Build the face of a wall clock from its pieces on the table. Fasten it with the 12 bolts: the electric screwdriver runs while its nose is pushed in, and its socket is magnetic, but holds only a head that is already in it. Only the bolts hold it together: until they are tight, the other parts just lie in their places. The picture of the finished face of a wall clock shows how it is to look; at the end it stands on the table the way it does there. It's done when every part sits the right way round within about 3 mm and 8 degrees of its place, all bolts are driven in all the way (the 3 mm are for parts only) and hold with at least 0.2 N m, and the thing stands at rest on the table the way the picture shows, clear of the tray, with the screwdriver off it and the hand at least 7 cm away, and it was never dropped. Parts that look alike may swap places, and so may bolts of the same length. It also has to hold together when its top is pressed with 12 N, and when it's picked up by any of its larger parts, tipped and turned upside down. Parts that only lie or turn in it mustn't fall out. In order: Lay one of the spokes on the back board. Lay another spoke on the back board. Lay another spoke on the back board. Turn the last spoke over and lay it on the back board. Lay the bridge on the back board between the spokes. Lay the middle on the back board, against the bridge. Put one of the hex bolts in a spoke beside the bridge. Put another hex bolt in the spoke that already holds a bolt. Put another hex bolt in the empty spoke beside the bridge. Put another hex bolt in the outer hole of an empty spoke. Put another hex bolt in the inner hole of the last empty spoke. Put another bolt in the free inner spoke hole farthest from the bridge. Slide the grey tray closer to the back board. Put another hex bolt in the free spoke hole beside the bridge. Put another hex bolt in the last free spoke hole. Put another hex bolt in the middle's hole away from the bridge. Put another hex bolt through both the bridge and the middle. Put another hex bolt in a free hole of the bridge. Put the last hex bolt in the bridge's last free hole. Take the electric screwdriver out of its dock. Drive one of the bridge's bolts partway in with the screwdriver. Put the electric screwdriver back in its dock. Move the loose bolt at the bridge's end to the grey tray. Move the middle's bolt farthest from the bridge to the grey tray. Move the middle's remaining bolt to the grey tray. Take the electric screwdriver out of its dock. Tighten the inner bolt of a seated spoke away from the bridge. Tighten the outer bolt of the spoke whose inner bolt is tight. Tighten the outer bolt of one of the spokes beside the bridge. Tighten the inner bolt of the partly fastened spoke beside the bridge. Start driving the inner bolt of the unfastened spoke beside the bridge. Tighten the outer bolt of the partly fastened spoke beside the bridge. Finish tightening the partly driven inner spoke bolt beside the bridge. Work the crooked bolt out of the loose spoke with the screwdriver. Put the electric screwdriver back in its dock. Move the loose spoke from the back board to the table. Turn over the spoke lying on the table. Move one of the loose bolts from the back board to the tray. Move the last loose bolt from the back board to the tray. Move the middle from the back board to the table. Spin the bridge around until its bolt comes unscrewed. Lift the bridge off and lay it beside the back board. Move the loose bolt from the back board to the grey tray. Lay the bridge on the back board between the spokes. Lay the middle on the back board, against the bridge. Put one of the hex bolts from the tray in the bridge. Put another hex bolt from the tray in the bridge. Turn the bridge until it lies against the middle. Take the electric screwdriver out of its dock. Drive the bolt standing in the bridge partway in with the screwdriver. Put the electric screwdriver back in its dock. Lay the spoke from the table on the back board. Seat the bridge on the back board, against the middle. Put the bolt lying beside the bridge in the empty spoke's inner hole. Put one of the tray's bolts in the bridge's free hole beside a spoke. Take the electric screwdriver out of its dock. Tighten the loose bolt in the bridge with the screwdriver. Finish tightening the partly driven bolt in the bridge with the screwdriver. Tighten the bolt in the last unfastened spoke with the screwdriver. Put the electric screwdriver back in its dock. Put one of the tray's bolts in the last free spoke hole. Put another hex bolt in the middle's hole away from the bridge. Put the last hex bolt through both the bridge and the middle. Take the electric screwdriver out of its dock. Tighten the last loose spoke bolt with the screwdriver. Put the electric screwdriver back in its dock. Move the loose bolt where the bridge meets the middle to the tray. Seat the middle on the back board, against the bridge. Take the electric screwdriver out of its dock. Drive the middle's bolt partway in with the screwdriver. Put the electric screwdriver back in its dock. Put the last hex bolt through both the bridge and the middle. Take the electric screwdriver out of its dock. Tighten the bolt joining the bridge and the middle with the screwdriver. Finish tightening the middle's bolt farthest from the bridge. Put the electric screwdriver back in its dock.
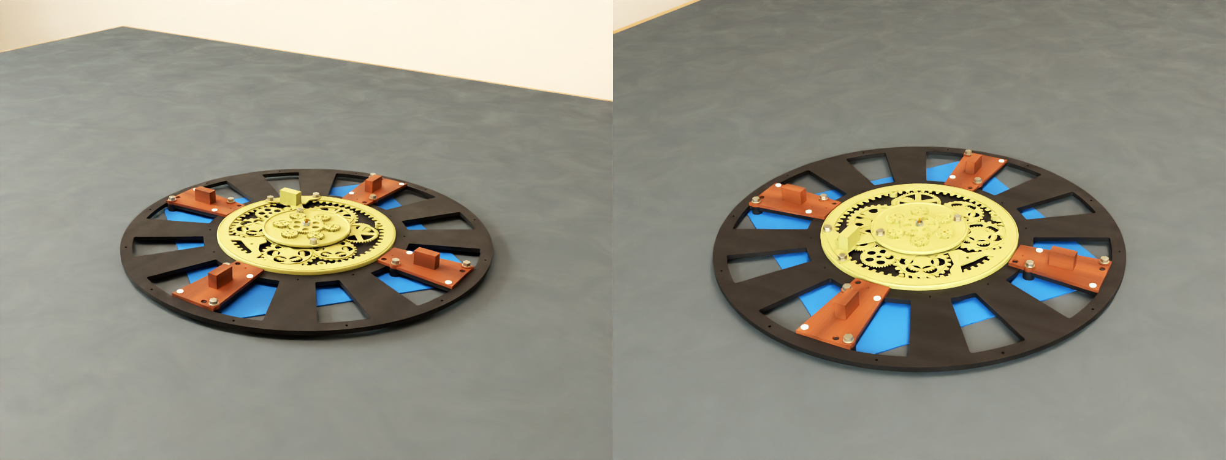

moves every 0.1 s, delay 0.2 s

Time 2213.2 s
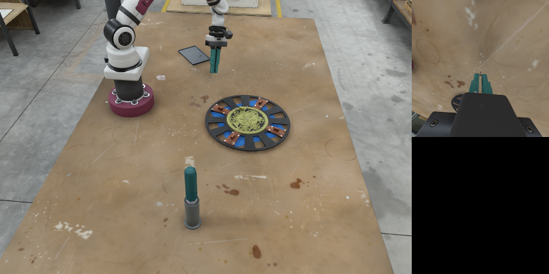C543 R511688549493594466590521539006

R523497447482506493500
R522496448482505493500
R521496447482505493500
R522497447482505492500
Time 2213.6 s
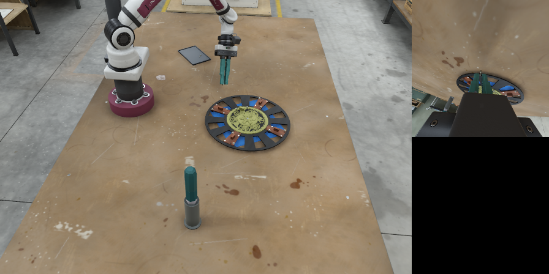C543 R522687525496582443595521522006

R522497447482505492500
R522496449482504492500
R522495450482503491500
R522495449482503491500
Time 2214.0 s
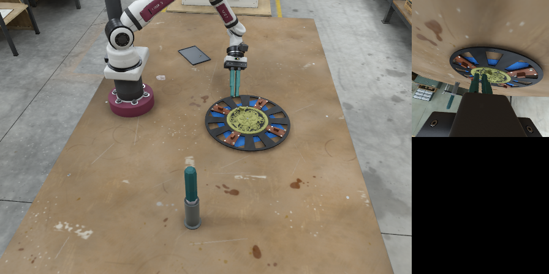C543 R531686503498566425598515510006

R520497451483503491500
R518499455485502492500
R513505467489501494500
R508512480493500496500
